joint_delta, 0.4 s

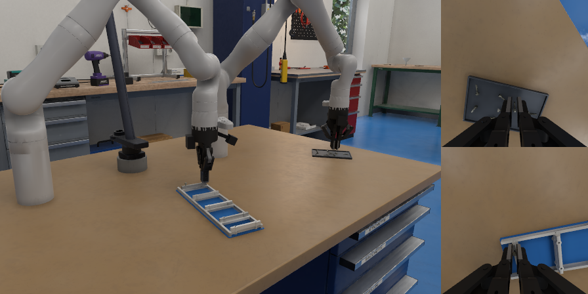R joints 77 43 30 102 -31 43 -147, 305 69 48, -1 0 -100, 90 -44 -1, 6. L joints -35 44 28 100 -29 43 118, 351 708 42, 0 0 -100, 65 76 0, 8. Camera 1093 -584 408, -71 65 -26, 67 74 1

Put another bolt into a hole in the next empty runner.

R524511544501460515339494 L500500500500500500500501
